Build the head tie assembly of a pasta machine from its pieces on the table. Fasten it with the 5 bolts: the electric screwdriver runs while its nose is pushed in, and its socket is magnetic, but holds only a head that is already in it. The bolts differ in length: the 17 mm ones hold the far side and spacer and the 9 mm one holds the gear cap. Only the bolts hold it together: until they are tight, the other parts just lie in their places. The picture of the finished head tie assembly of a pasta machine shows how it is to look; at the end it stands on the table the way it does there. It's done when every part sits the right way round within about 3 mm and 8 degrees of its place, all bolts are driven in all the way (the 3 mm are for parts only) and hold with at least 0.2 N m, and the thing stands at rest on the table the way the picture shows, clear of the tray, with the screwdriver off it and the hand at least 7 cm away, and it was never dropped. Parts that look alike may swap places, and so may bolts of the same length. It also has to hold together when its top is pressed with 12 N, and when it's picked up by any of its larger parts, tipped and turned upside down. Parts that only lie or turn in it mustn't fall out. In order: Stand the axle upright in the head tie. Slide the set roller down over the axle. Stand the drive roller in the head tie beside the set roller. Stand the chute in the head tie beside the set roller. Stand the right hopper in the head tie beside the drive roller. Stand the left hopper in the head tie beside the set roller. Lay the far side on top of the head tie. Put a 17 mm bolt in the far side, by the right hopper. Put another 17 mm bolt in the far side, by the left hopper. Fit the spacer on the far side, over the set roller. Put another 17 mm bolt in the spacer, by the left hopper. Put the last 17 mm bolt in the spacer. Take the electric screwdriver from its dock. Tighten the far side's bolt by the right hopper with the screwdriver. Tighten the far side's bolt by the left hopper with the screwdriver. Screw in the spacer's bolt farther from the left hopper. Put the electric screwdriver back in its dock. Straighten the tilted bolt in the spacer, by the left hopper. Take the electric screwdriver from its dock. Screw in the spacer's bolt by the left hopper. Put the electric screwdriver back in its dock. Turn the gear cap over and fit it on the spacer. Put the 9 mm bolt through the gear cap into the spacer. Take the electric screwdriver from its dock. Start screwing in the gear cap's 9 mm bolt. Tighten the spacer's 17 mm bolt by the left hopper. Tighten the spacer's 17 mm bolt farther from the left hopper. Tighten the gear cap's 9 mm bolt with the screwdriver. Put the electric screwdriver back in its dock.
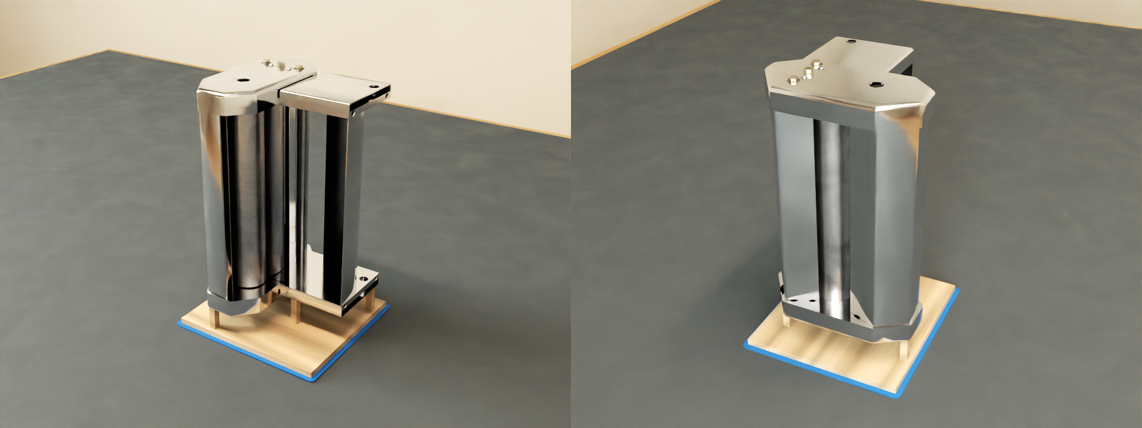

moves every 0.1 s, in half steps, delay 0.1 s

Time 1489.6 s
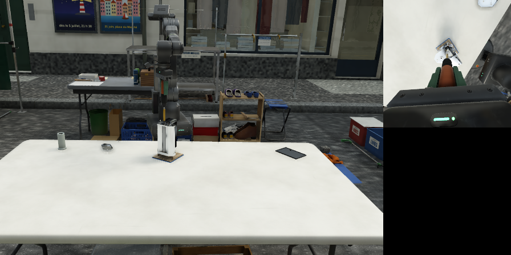C518 R468597696501600500452500588030e471514786

hold
R500500502
R500502502
R500502502
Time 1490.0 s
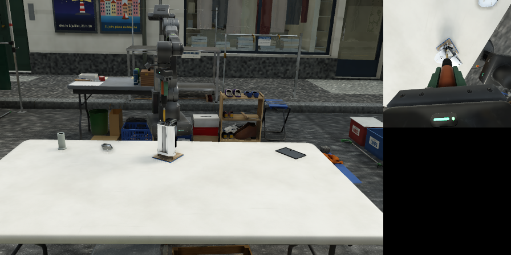C518 R468597696501600500452500588030e471515786

R500502502
hold
R500498502
hold
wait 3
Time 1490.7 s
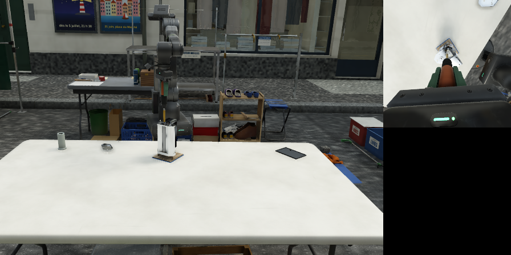C518 R468598696501600500452500588030e471515785

hold
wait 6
R500500504
hold
hold
